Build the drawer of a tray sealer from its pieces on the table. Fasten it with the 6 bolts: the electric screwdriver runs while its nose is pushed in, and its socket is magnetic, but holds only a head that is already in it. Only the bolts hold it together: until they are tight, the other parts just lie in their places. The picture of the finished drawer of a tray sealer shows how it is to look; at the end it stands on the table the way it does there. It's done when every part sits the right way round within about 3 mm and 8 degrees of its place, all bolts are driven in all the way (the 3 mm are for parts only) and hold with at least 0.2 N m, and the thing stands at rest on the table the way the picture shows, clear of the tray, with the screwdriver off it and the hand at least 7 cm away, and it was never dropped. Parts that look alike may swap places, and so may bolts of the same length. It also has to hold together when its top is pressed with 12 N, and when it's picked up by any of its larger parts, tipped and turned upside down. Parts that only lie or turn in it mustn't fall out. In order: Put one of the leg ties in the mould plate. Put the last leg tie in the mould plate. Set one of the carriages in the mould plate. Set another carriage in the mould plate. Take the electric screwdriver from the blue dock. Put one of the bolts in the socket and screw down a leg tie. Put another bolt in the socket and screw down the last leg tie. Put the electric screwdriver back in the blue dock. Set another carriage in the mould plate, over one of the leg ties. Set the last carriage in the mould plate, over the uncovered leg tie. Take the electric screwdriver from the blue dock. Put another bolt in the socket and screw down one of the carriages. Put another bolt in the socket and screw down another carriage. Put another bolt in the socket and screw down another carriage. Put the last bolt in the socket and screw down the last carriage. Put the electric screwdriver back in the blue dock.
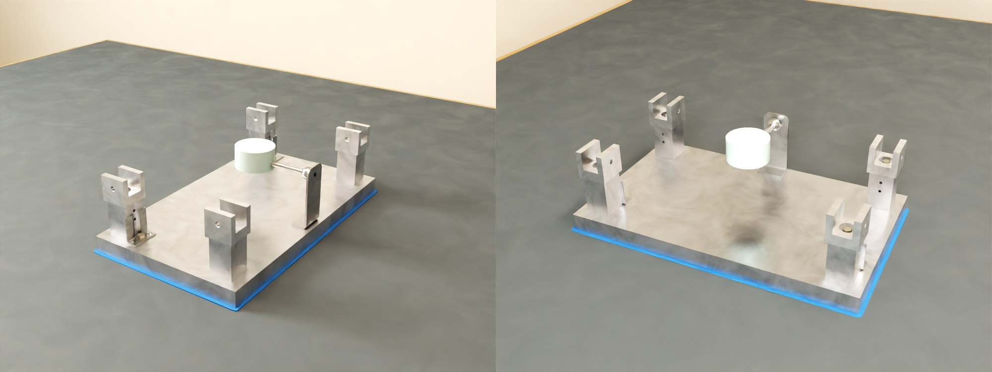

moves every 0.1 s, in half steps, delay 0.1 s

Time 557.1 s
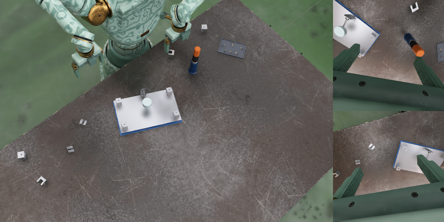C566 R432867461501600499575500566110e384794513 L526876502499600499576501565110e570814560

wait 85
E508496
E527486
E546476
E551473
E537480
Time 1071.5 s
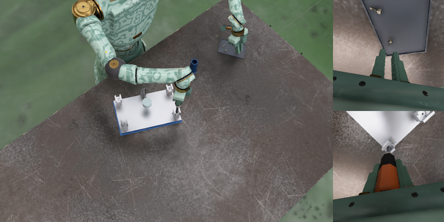C566 R531906445501600499528501596030e461859459 L619948543524594475570501572013e589870623

hold
hold
R500512503
hold
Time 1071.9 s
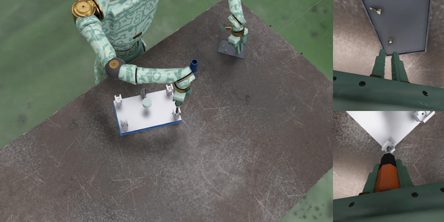C566 R531907445501600499528501596030e461859459 L619948543524594475570501572013e589870623

R500512500
R500512500
hold
hold
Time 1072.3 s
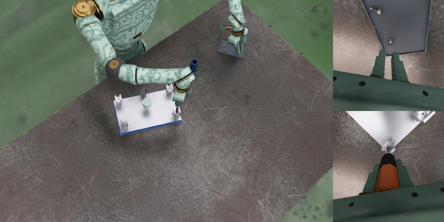C566 R531907445501600499528501596030e461859459 L619948543524594475570501572013e589870623

R500512500
hold
R499512502
R500512503
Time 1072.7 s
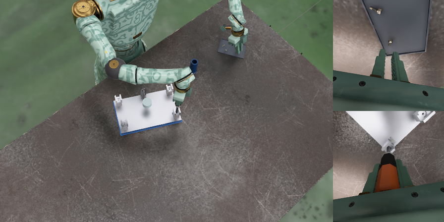C566 R531907445501600499528501596030e461859459 L619948543524594475570501572013e589870623

hold
hold
R500512500503502500500
hold
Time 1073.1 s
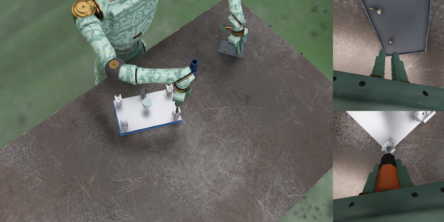C566 R531907445501600498528501596030e461859459 L619948543524594475570501572013e589870623

hold
hold
hold
hold
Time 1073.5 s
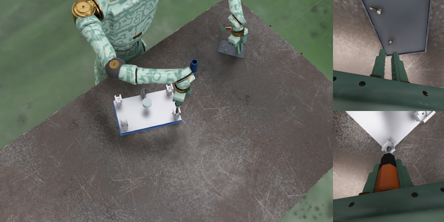C566 R531907445501600499528501596030e461859459 L619948543524594475570501572013e589870623

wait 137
R499508502 L501504498500498500500
R499504502 L503510500500496500500
R500492500 L503518500500494500500
R500480500 L502520501500494500500
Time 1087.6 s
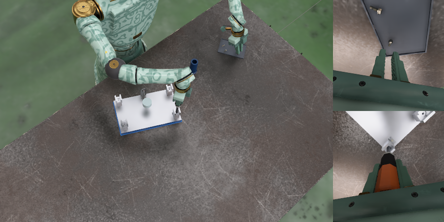C566 R531907445501600499528501596030e461859459 L620949543524594476568501573013e589871623

R499470502 L502518501
R499456504 L500514500
R497462503 L499510502
R500474500 L500508500
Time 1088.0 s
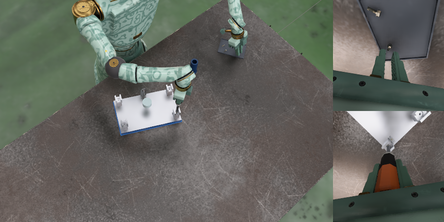C566 R532901445501600500528500596030e461856459 L620953543525594476567501575013e589873622

R500486500 L500506500
L499504502
hold
hold
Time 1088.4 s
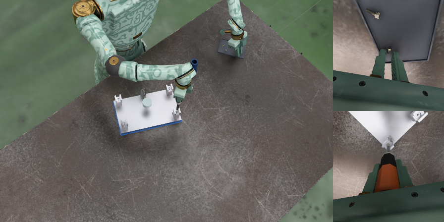C566 R532898445501600500528500596030e461854459 L620954543525594477567501575013e589873621

L500500500500500500487
hold
hold
hold
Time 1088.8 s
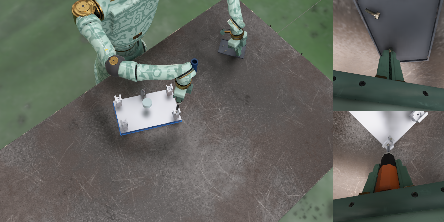C566 R532898445501600500528500596030e461854459 L621954543525594477567501575003e589873621

hold
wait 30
R497496503 L497498500
R497494510 L497492500
R493492518 L497482495499498502500
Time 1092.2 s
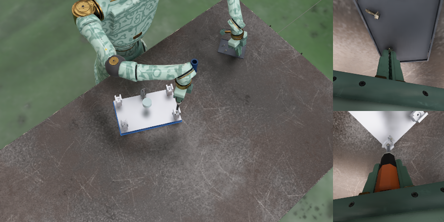C566 R531898445501600500528500596030e461854459 L620954543525594477567501575003e589873621

R488488529 L494472479495494503500
R482486543 L490466463491488508500
R477486554 L482462440486480517500
R474486562 L473460424479472524500
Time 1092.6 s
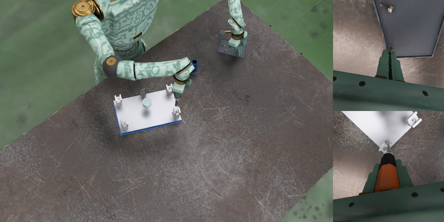C566 R529896451501600499528500596030e458852457 L619949539523594474563506577003e590872620

R474484565 L455466414475466529500
R474480565 L442472411474462533500
R476480566 L432474410476462537500
R477480564 L428474412476462540500
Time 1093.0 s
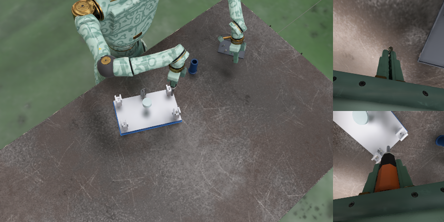C566 R524894464501600499528500596030e453849455 L610942521511592463539530587003e590874611

R477484564 L421474420477462543500
R475484563 L412476430480462546500
R474482565 L405476442482462545500
R474482565 L400476451484464547500
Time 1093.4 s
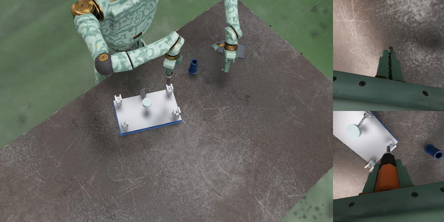C566 R519890478501600499528500596030e452844455 L594937503495586450500550587003e589880603

R474484567 L395478463487468546500
R477484567 L391480470490470546500
R481482560 L386484479491472548500
R485484548 L383488487492474546500
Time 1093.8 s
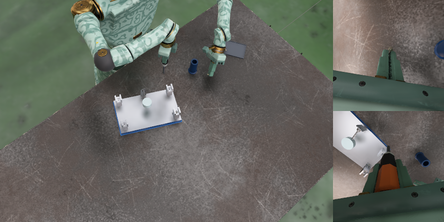C566 R514887491501600499528500596030e452838457 L571932494481577439462551577003e587887601

R490488533500500500500 L383490495494476544500
R492492522e507496504 L384492501496478544500
R495494512 L387492506498480543500e469550505
L390494512499482541500
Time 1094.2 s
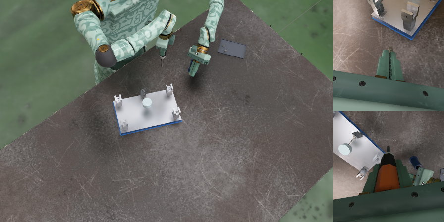C566 R512885499501600499528500596030e453835458 L546930492469566432433536565003e582898601

L388490518500486540500
L387498522502486538500
L402498519501488533500
L418500519501492527500
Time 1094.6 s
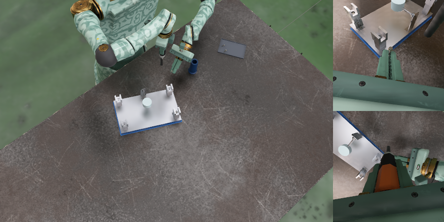C566 R511885500501600499528500596030e453834458 L523929495460556427418514556003e573908603

L442498516500496518500
L463496510501496511500
L483498504
hold
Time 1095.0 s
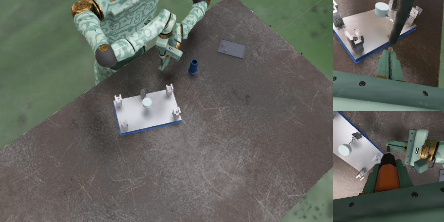C566 R512885500501600499528500596030e453834458 L510928499455550426415501552003e565916605

R499498502
hold
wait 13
R497498500
R493504499
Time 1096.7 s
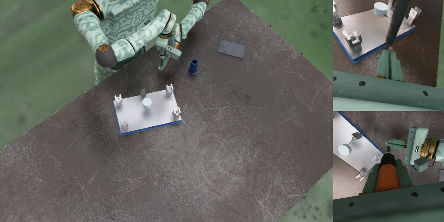C566 R512885499501600500528500596030e453834458 L509928499455550426414501552003e565916605

R490510499
R487516500
R489518501
R495512503
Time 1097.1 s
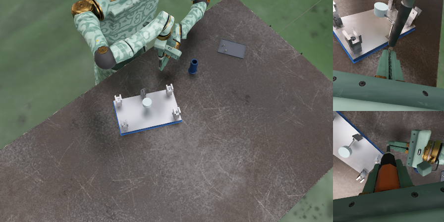C566 R510888499501600499528500596030e452836457 L509928499455550426415501552003e565916605

R497506503 L499498502
hold
R500498500
hold
hold
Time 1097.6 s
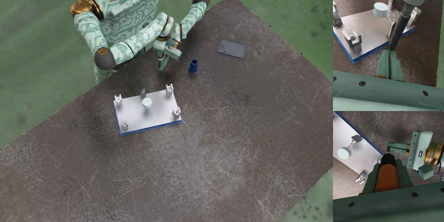C566 R509890499501600500528500596030e452837457 L509928499455550426415501552003e565916605

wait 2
R497498500
R498502499
R498504499
R498506499
R498508499e503514497
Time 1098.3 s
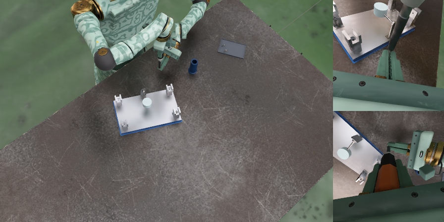C566 R509891499501600500528500596030e452838457 L509928499455550426414501552003e565916605

R500510500 Le500500500
R500510500
R499508502
R499512504
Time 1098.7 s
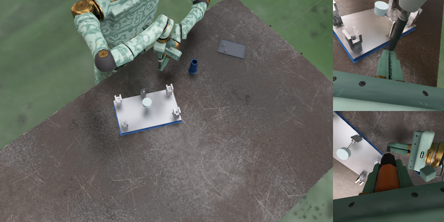C566 R509892499501600500528500596030e452840456 L509929498455550426415501552003e565916604

hold
hold
hold
R499504502
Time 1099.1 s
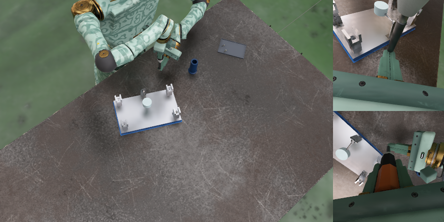C566 R509893499500600500528500596030e452840456 L509929499456550426414501552000e565916605

hold
R499498502
R499494504
R499494504
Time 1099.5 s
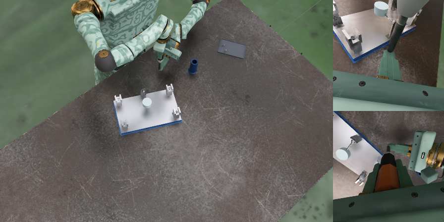C566 R509893499501600499528501596030e452840456 L509929499455550426415501552000e565916605

hold
hold
hold
hold
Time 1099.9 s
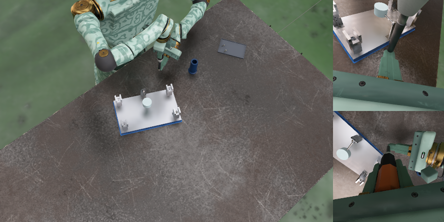C566 R509893499501600499528501596030e452840456 L509928499455550426414501552000e565916605

hold
hold
hold
hold
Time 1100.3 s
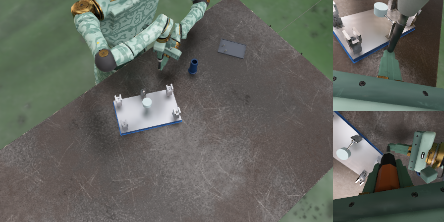C566 R509893499501600499528501596030e452840456 L509928499455550426415501552000e565916605

hold
hold
hold
hold
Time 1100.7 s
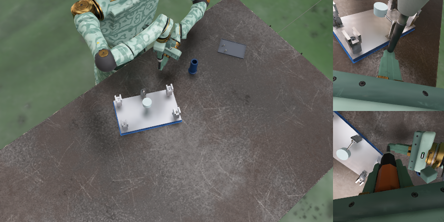C566 R509893499501600499528501596030e452840456 L509928499455550426415501552000e565916605

hold
hold
hold
hold
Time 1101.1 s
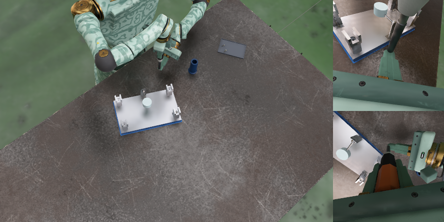C566 R509893499501600499528501596030e452840456 L509928499455550426415501552000e565916605

hold
hold
hold
hold
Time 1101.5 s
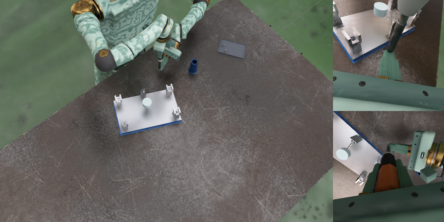C566 R509893499501600499528500596030e452840456 L509928499455550426415501552000e565916605

hold
hold
hold
hold
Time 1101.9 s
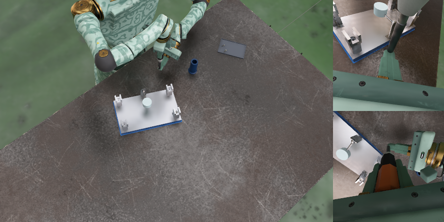C566 R509893499501600499528500596030e452840456 L509928499455550426415501552000e565916605

hold
hold
hold
hold
